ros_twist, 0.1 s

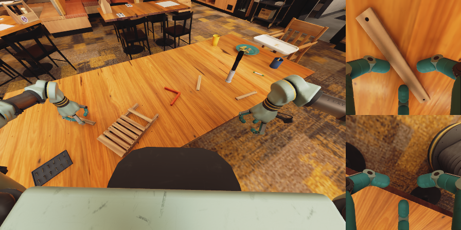R 406 -379 93, 0 1 -100, -49 87 1, 46, tips 0 -31 133, 27 16 133, -26 16 132. L 473 562 10, 0 0 -100, 96 -28 0, 45, tips 0 31 133, 26 -15 132, -27 -15 133. Base. Camera 98 2 595, 59 1 -81, 2 -100 0

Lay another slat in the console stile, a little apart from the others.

right_twist: {linear: {x: 0.000, y: 0.000, z: 0.000}, angular: {x: 0.00, y: 0.00, z: 0.00}}
right_gripper: {position: 0.046}
right_thumb: {thumb_x: 0.000, thumb_y: 0.000, thumb_z: 0.000}
right_index: {index_x: 0.000, index_y: 0.000, index_z: 0.000}
right_middle: {middle_x: 0.000, middle_y: 0.000, middle_z: 0.000}
left_twist: {linear: {x: 0.000, y: 0.007, z: -0.003}, angular: {x: 0.00, y: 0.00, z: 0.00}}
left_gripper: {position: 0.046}
left_thumb: {thumb_x: 0.000, thumb_y: 0.000, thumb_z: 0.000}
left_index: {index_x: 0.000, index_y: 0.000, index_z: 0.000}
left_middle: {middle_x: 0.000, middle_y: 0.000, middle_z: 0.000}
cmd_vel: {linear: {x: 0.000, y: 0.000}, angular: {z: 0.00}}
